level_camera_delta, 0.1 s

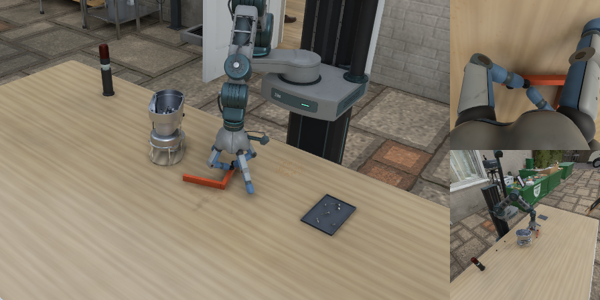R 46 879 1238, 0 100 0, -90 0 -44, 13, tips 0 -16 127, 121 0 141, 0 16 127, -121 0 140. Base. Camera 888, 2 54 84, 100 -3 0

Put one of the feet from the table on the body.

R500500500500500500499t500500500i503500497m500500500r497500497
